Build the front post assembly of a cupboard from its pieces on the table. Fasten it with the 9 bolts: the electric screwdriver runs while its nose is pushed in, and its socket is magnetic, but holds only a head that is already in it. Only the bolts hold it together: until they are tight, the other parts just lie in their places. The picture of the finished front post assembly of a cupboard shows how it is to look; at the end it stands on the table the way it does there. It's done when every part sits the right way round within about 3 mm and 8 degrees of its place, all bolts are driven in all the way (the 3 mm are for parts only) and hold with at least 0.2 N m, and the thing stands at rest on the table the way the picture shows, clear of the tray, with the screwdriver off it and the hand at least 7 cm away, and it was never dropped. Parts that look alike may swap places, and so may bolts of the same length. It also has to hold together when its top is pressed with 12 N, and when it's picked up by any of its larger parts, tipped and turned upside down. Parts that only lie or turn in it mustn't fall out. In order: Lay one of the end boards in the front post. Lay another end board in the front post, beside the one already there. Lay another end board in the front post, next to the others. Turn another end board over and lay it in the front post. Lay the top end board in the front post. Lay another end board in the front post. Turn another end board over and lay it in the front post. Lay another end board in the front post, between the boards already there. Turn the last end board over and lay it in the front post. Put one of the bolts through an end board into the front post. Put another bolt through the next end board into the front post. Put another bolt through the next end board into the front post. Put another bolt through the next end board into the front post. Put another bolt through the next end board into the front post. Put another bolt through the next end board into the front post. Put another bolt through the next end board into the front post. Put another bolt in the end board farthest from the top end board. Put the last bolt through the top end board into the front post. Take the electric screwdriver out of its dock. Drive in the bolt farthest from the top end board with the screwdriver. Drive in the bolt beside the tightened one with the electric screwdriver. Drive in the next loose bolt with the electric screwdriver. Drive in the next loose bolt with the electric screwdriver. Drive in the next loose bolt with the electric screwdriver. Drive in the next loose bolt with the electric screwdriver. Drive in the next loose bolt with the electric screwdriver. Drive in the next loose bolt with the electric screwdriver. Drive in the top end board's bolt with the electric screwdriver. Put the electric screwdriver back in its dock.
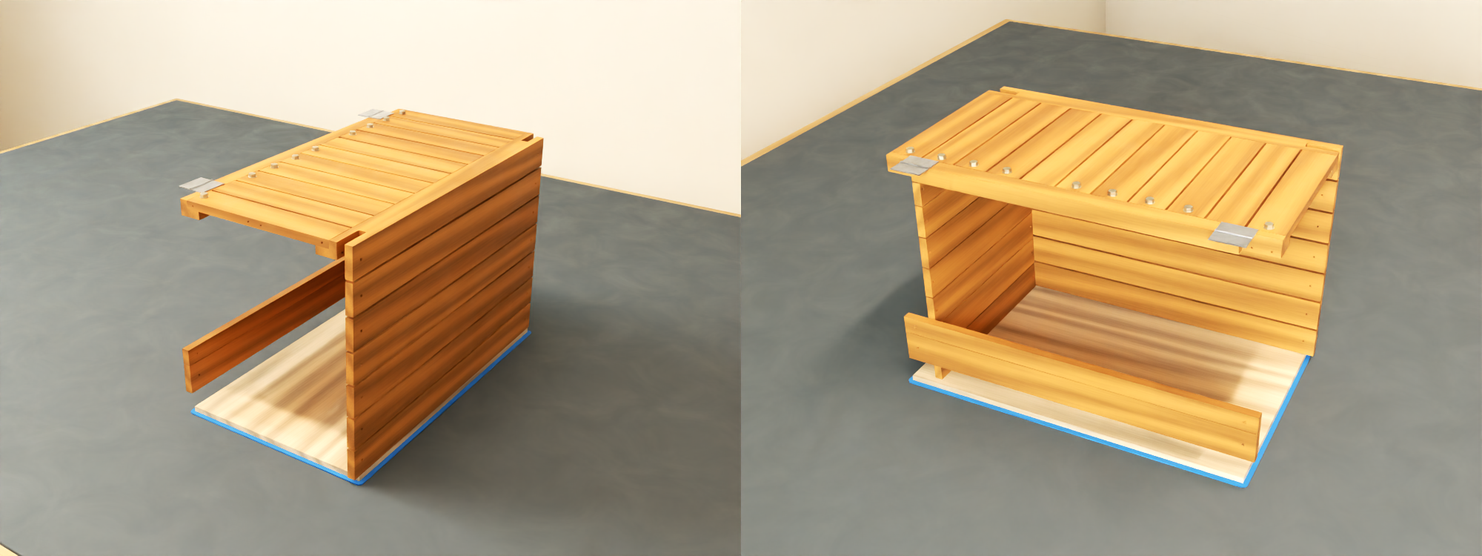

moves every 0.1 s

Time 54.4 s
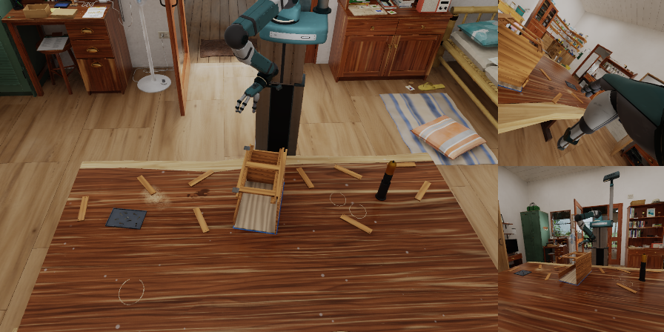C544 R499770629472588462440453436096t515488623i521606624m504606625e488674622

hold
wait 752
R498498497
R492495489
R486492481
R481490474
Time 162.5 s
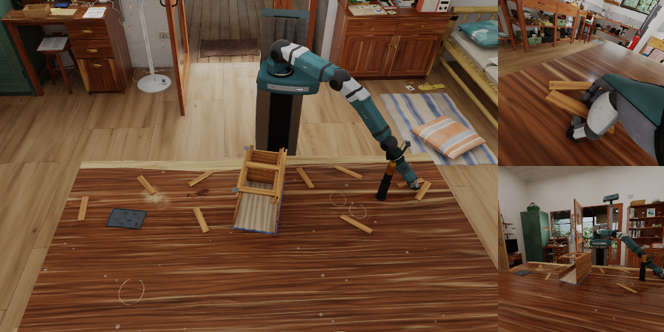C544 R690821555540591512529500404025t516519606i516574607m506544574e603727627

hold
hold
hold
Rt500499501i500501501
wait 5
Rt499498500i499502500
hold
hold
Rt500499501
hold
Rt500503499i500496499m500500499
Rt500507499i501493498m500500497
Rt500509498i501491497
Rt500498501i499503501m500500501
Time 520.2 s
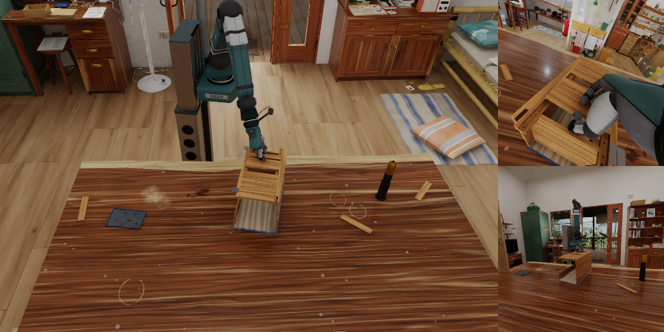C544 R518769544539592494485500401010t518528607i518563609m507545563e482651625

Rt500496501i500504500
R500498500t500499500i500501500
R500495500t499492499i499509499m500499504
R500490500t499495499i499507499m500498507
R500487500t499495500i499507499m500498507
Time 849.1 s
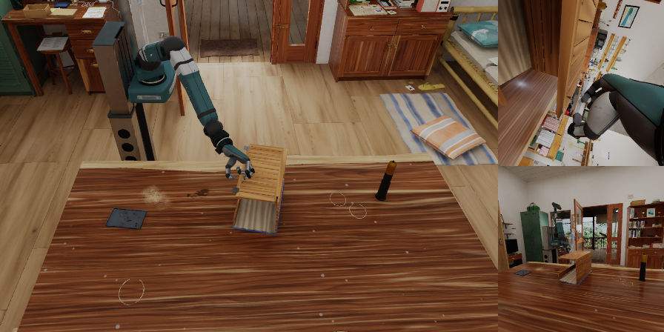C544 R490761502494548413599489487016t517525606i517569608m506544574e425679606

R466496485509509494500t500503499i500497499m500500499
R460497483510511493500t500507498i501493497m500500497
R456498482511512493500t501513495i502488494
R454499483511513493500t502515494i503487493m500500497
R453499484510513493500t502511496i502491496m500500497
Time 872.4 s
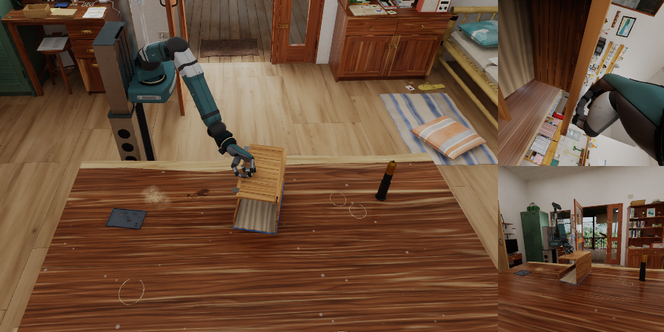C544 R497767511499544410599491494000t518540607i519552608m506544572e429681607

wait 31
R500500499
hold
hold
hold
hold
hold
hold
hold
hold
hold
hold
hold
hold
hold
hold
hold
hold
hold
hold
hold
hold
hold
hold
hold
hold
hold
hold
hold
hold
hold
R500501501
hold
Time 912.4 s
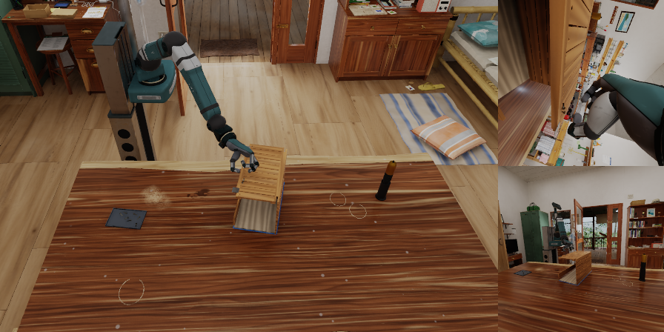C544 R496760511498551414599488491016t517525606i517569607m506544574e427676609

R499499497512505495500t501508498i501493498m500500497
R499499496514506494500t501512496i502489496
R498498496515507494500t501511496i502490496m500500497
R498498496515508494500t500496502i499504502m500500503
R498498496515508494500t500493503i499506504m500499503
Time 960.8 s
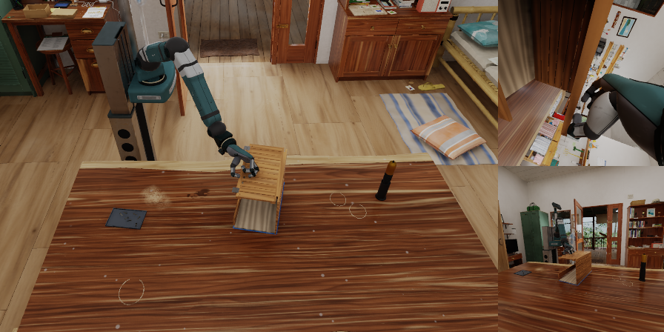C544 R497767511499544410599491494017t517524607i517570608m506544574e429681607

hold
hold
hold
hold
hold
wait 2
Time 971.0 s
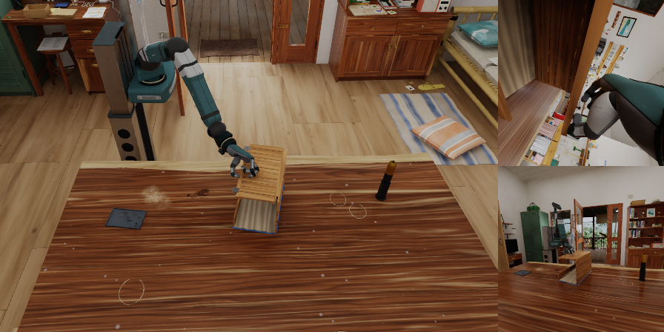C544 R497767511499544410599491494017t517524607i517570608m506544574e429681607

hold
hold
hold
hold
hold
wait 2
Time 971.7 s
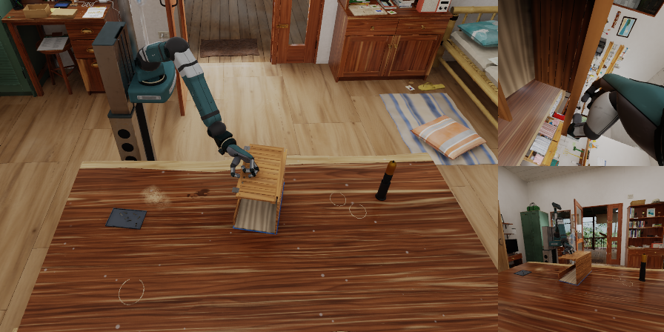C544 R497767511499544410599491494017t517524607i517570608m506544574e429681607

hold
hold
hold
hold
hold
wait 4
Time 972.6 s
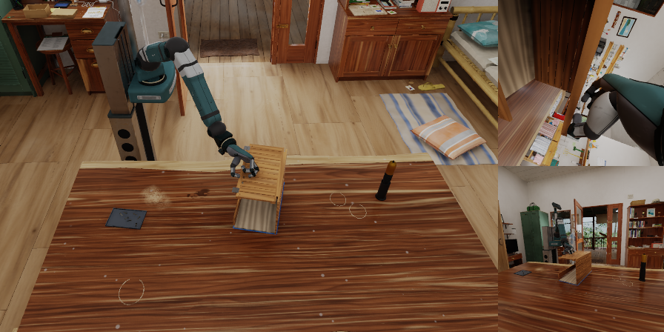C544 R497767511499544410599491494017t517524607i517570608m506544574e429681607

hold
hold
hold
hold
hold
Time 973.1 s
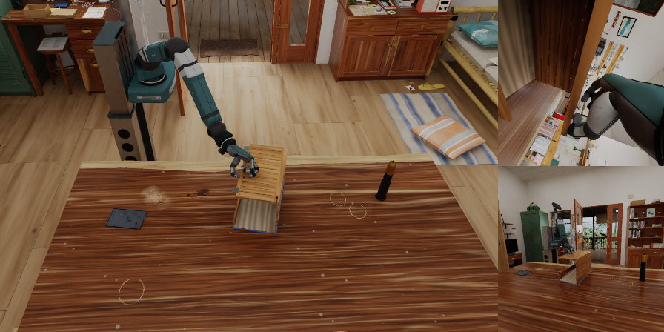C544 R497767511499544410599491494017t517524607i517570608m506544574e429681607

hold
hold
hold
hold
hold
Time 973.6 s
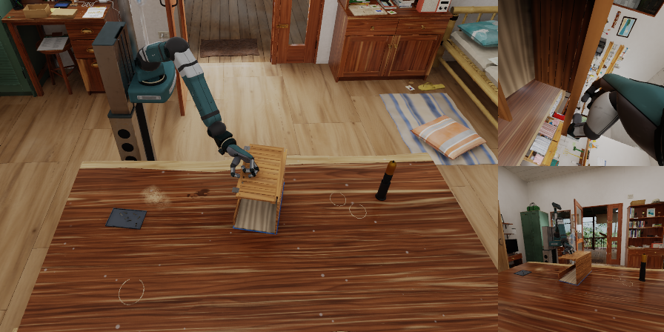C544 R497767511499544410599491494017t517524607i517570608m506544574e429681607

hold
hold
hold
hold
hold
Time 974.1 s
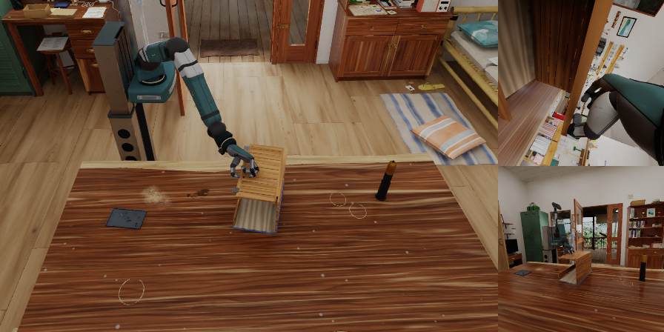C544 R497767511499544410599491494017t517524607i517570608m506544574e429681607

hold
hold
hold
hold
hold
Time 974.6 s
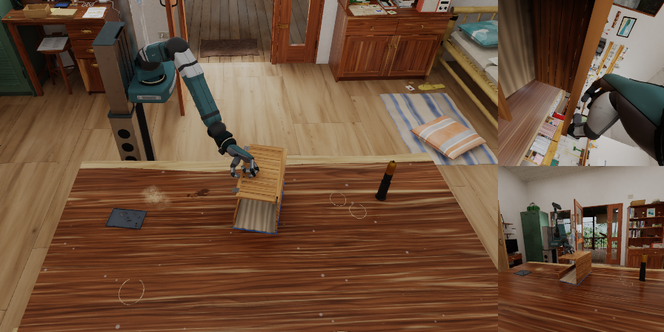C544 R497767511499544410599491494017t517524607i517570608m506544574e429681607

hold
hold
hold
hold
hold
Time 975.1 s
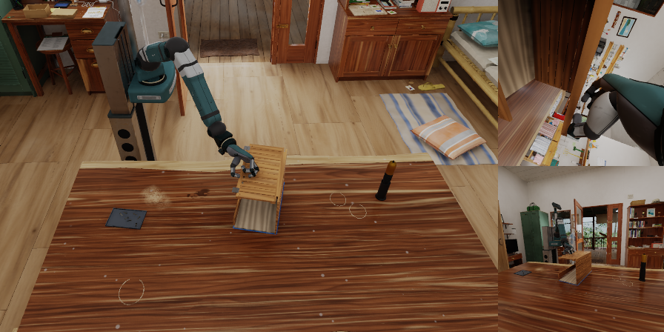C544 R497767511499544410599491494017t517524607i517570608m506544574e429681607

hold
hold
hold
hold
hold
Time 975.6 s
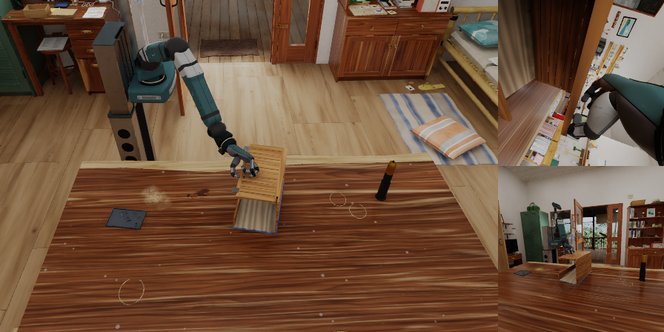C544 R497767511499544410599491494017t517524607i517570608m506544574e429681607

R500499500
R499493500
R498487499
R494484498502501499500
R489487496503503498500t500499500
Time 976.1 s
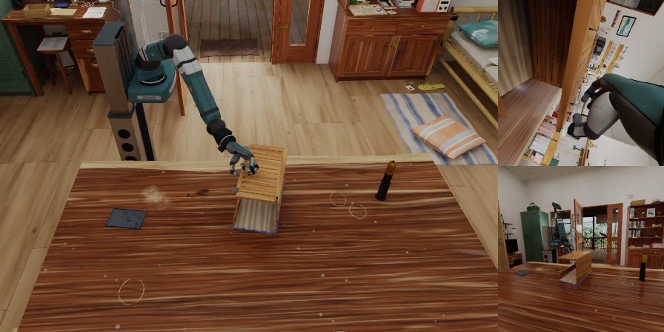C544 R495763511498545411599491494017t517524607i517570608m506544574e428678608

R480491493505505497500
R472496490507507495500t500498500i500501500
R465497487508509493500
R460498484510511493500i500502500
R457497483510512492500
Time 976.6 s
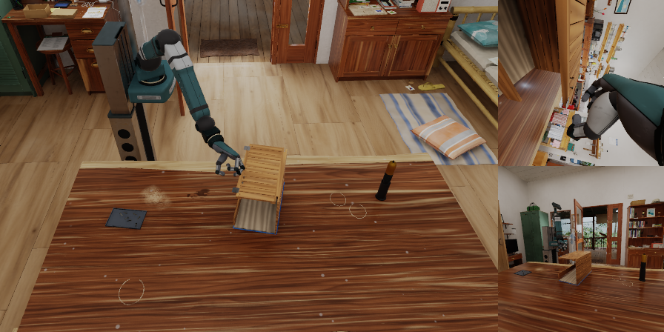C544 R480761506491557418596482478020t517522607i517571608m506544574e420673607

R455497484510512492500t499498500
R455498486510513492500
R455498488509513491500i499502500
R455499490508513491500t500499500
R455498491508513492500t500498500
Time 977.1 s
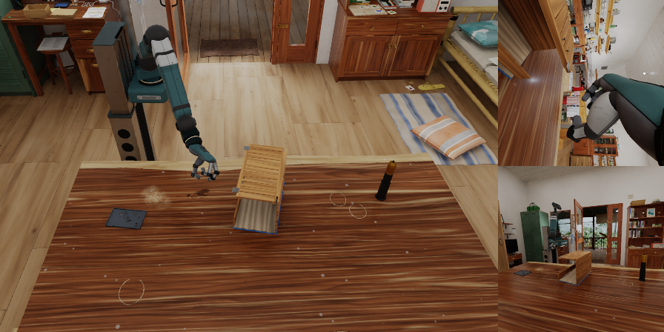C544 R456760500485572432584473453023t516521607i516573608m506544574e410668606

R455498493508513492500
R455498495508513491500i500501500
R456499497508513491500t500499500
R457499498507513491500t500499500i500502499
R458499499507513491500t500499500
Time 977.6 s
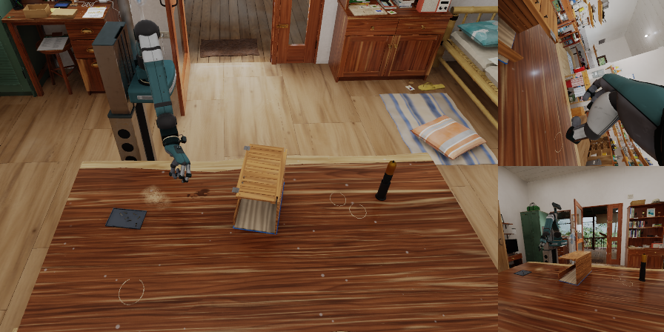C544 R433760499484583447565468431026t516519607i516575608m506544574e401664607

R458500500507513491500t500498500i500502500
R457503501507514491500
R457507502506514491500
R458511503506514491500
R460515503505514491500
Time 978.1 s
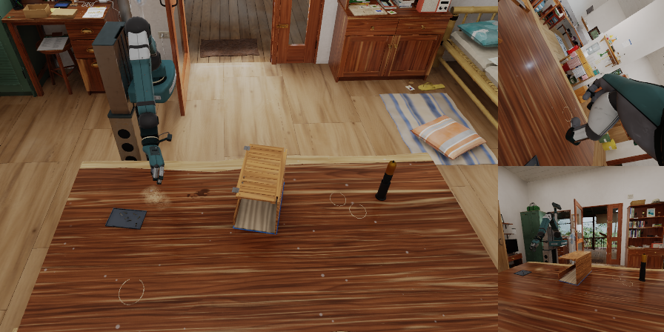C544 R411763501488591461539468414028t516517607i516577608m506544574e393661607

R461524504505513491500
R462532505504513491500
R465537506504512492500
R468540507504511493500
R470540507503511493500
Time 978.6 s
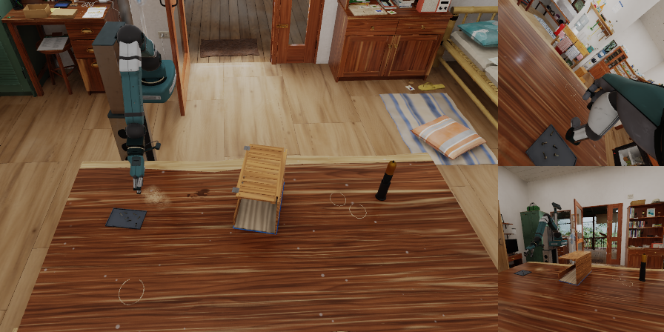C544 R393780505495595470513471405028t516517607i516577608m506544574e386668600

R471540507503511493500
R470540506503511493500
R469540506502511493500
R472537507502511493500
R477533508502509494500
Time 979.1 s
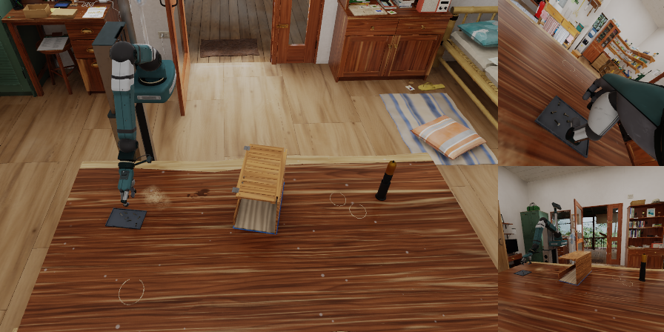C544 R379802509503597475489475404028t516517607i516577608m506544574e379680592

R483525507501507496500
R487517505501505497500
R492508503
R497502501
hold
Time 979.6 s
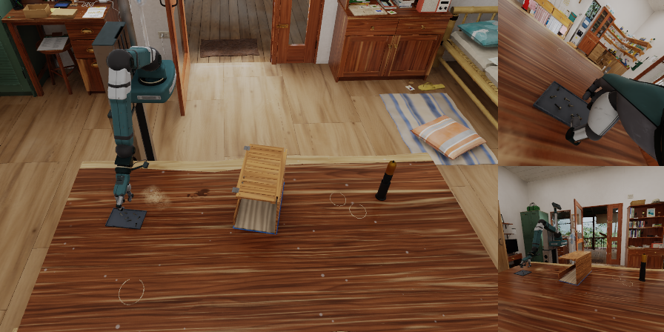C544 R373809511506597476480478405028t516517607i516577608m506544574e376686589

hold
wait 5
B494500502
R502500500 B480500505
R504500501500499500500 B465500509
R505500501 B457500511
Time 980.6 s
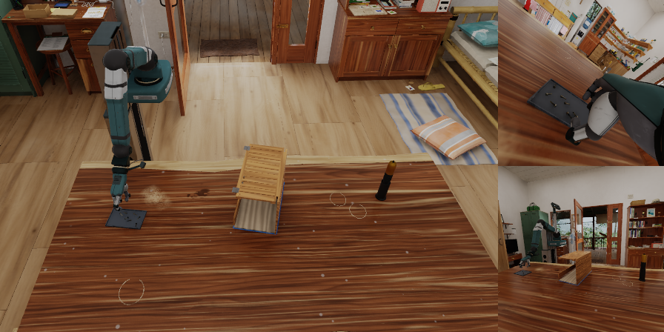C544 R369810511506597476482478404028t516517607i516577608m506544574e369685589

R506500501500499500500 B459500511
B471500508
R500500499 B487500504
R496500499500501500500
R494500499500502500500
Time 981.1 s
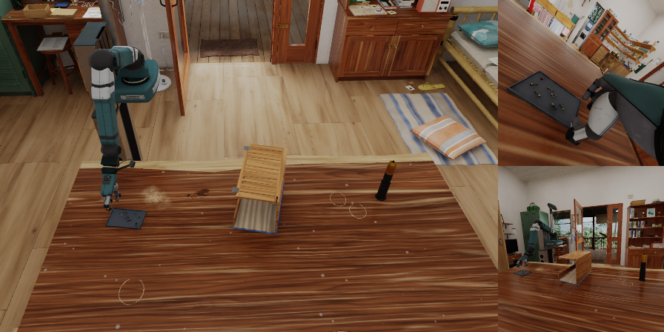C544 R360810511507597476485478404028t516517607i516577608m506544574e359686589

R493500500
hold
hold
hold
hold
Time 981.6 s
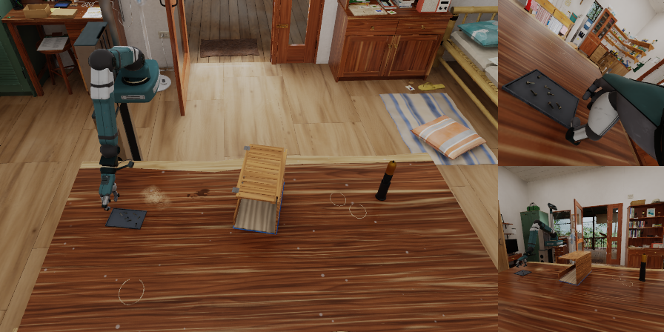C544 R359810511507597476484478404028t516517607i516577608m506544574e358686589

hold
hold
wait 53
R500502500
R500508500
R500514501
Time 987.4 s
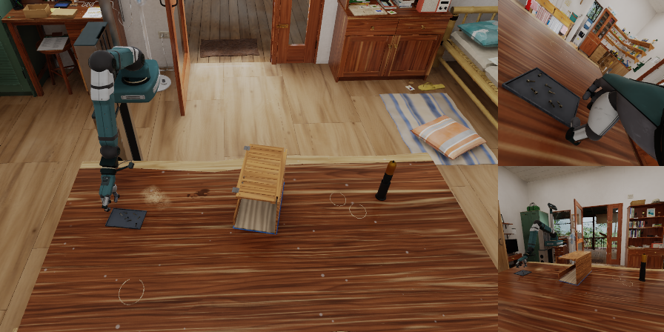C544 R358812512507597476484478404028t516517607i516577608m506544574e358687589

R500515501
R500512501
R500511501
R500510499
R499506494
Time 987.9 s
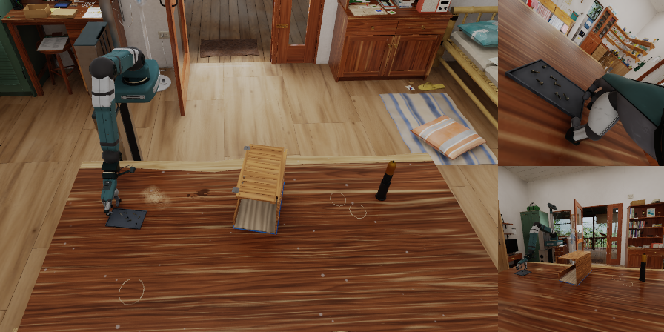C544 R358818511507597476484478404028t516517607i516577608m506544574e358692586

R497501487
R494500481500501500500
R492500475
R493500470499501500500
R495499466
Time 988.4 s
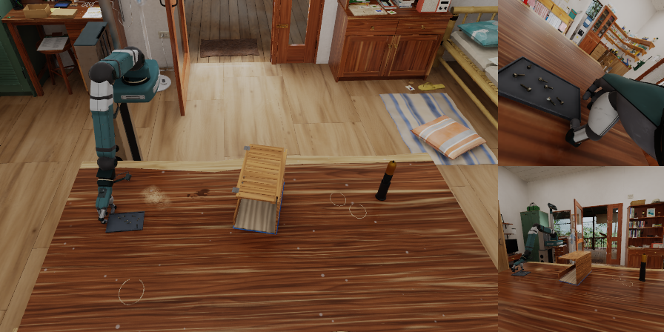C544 R355819500506597476483478404031t516515607i516577608m506544574e357697585

R497499466t500503499
R498499467t500503499
R501498468t501503499
R503499469500499500500t501503499
R506499470
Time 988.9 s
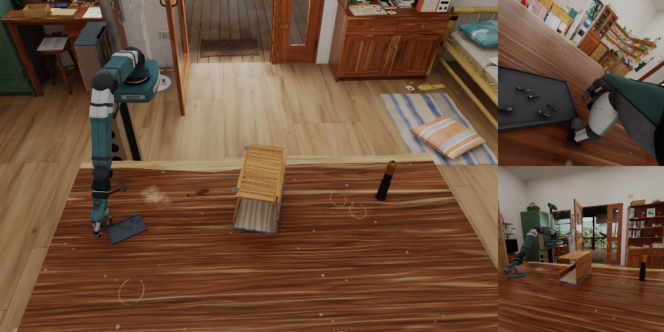C544 R355819484506597477483478404028t514517607i516577608m506544574e357707582

R508499470499499500500t503502499
R511499471499498500500
R514500473499498500500t504501499
R513500478
R513500482499498500500t504500500
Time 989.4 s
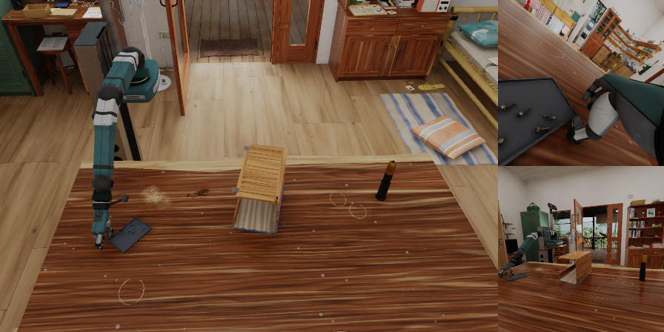C544 R361818470507597477486478403027t515518606i516577608m506544574e360720581

R513500485t503499500
R513499486500498500500t502501500i500499500
R510496489t502504500i501496499m500500499
R507492492t502509498i501491497m500500497
R502489497t502516496i502485494
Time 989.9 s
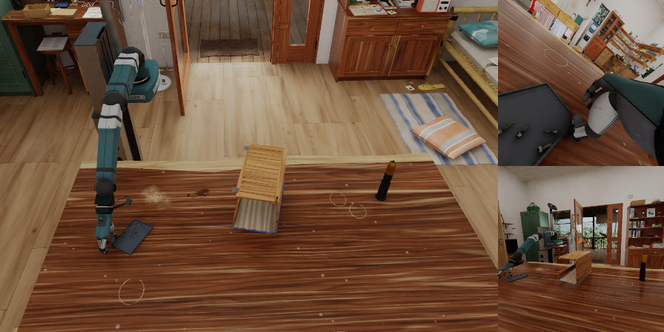C544 R367816464508597477489478403018t516524605i517570606m506544572e362728581

R499489501t502520493i503481492m500500497
Rt502517495i502486495m500500497
Rt500491503i498509505m500499500
R500499500t499485506i497513506m500500502
R500499500i498512506m500501504
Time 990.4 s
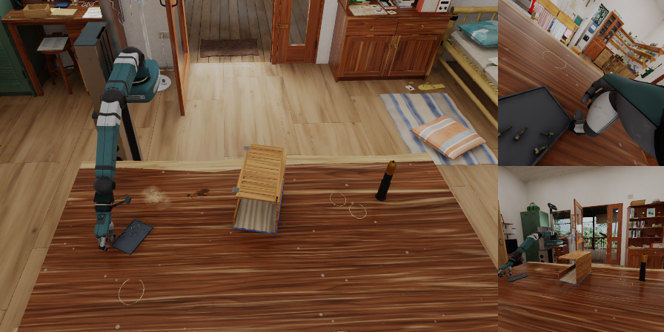C544 R366814465508597477489478403012t517528605i517567606m506543571e362724581

Ri499504502m500501504
Rm500500503
Rt500499500
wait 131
R500499500
R498492502
R496483504500500501500t500502500i500498500
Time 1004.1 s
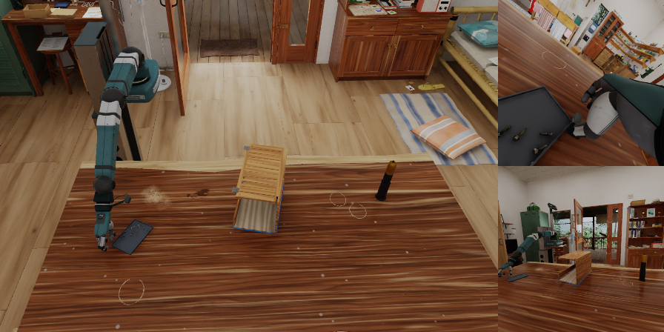C544 R366813465508597477489478403017t517525606i517569608m506544574e362722581

R488480512501498504500t500503499i500497499m500500499
R479483522503496508500t500508497i501492497m500500497
R473487528505494510500t501514495i502487494
R470491531506494512500t502517494i503485493m500500497
R472494531506493511500t502513495i502489495m500500497
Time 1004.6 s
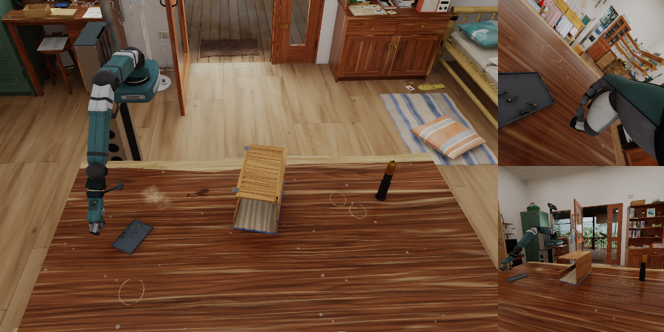C544 R355805477495598482499482402000t518539602i519556602m507544571e358703583

R475496530505494510500t501509497i501492498m500500497
R479497525504495508500t501504499i500496501m500500497
R484497519504496506500t499491504i498508506m500499504
R490498511t499490504m500499504
R496500505
